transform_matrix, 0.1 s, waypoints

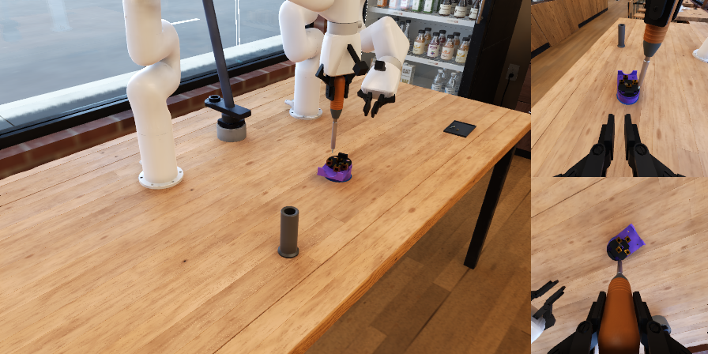R 383 42 250, 1 1 -100, -38 -93 -1, 34. L 404 201 157, 22 -83 -51, -97 -26 1, 13. Camera 1011 -902 645, -59 62 -51, 73 69 0
right matrix: 0.926 -0.378 0.007 0.383 -0.378 -0.926 0.008 0.042 0.004 -0.010 -1.000 0.250; gripper: 0.034
left matrix: 0.143 -0.965 0.219 0.404 -0.493 -0.262 -0.830 0.201 0.858 0.010 -0.514 0.157; gripper: 0.013

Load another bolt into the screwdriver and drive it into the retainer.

right matrix: 0.922 -0.387 0.009 0.383 -0.387 -0.922 0.008 0.042 0.005 -0.011 -1.000 0.239; gripper: 0.000
left matrix: 0.145 -0.965 0.219 0.404 -0.491 -0.263 -0.830 0.201 0.859 0.013 -0.512 0.157
